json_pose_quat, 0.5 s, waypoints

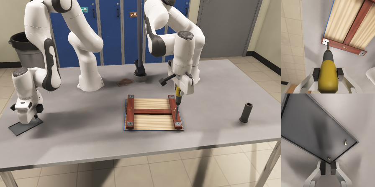R 416 -647 800, 1 0 -100, -98 17 -1, 10. L 555 103 1003, -1 2 -100, -98 -18 0, 34. Camera 1417 -241 1576, -82 14 -55, 16 99 2
{"right": {"position": [0.416, -0.647, 0.800], "rotation": [0.004, -0.643, 0.766, -0.001], "gripper": 0.010}, "left": {"position": [0.555, 0.103, 1.003], "rotation": [0.006, -0.767, 0.642, 0.011], "gripper": 0.034}}

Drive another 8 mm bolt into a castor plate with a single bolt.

{"right": {"position": [0.416, -0.646, 0.792], "rotation": [0.004, -0.642, 0.767, -0.001], "gripper": 0.014}, "left": {"position": [0.555, 0.102, 0.997], "rotation": [0.009, -0.767, 0.642, 0.015], "gripper": 0.000}}
